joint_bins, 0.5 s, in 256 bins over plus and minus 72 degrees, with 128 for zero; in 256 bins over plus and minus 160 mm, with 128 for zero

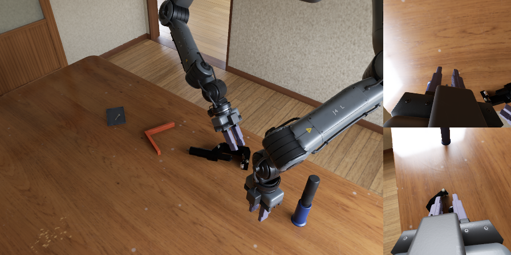R joints 18 29 -71 92 -26 -25 19, 304 40 857, 13 62 -78, 99 -14 6, 28. L joints 53 30 -79 60 -66 -22 96, 511 246 879, 0 -1 -100, -29 -96 1, 27. Torso joints 778. Base. Camera 1037 435 1664, -58 -48 -66, -63 77 0

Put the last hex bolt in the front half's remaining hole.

133 154 116 144 147 123 83 80 128 128 128 128 128 128 128 72 128 128 128 128
